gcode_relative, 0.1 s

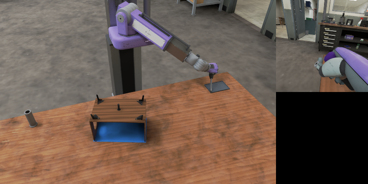R 357 535 47, -52 25 -81, 20 96 17, 0, tips 36 65 102, 19 31 74, 6 29 74, -8 26 69, -20 27 68. Base. Camera 1567 -364 1031, -74 20 -64, 29 96 -3

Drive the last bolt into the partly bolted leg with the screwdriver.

G91 G1 X-0.2 Y0.4 Z-3.1 A-0.6 B-0.8 C-0.1 S0.0
